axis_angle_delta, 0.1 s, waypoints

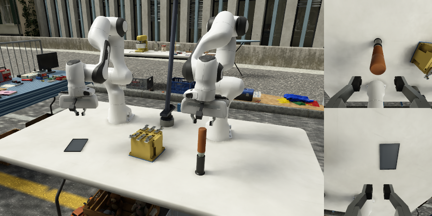R 481 -330 216, 0 0 -100, 34 -94 0, 20. L 474 344 268, 0 0 -100, 0 -100 0, 60. Camera 1435 523 689, -87 -34 -35, -36 93 0

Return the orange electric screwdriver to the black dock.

done
